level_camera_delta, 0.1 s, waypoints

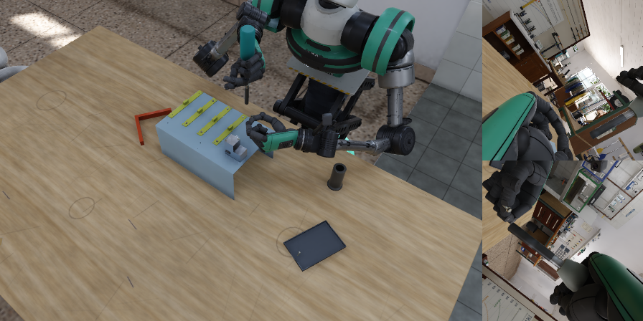R -31 610 714, -68 11 -73, 74 13 -67, 0, tips 15 52 119, 23 43 123, 5 36 118, -9 39 72, -22 37 69. L 18 751 743, -72 -18 67, 68 -1 73, 0, tips 18 -40 106, 19 -52 107, 7 -44 67, -10 -41 60, -21 -41 54. Base. Camera 1013, -1 78 62, 100 1 0

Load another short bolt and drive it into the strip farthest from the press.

R505505487500509500500t514524484i491478485m499496497r500501494l500502490 L495495502503500504500t500499499i500503498m500500500r500500500l500500500 B500500500
